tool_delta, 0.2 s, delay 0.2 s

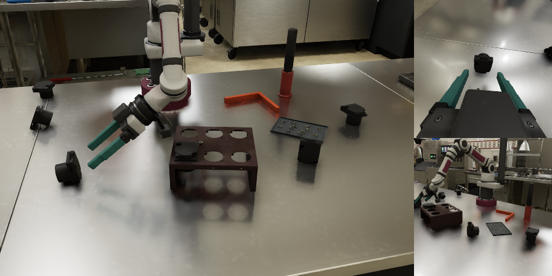R -256 470 723, -76 62 -20, -27 -1 96, 68. Camera 531, 0 51 86, 100 -1 0

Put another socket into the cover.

R500502505499503503500
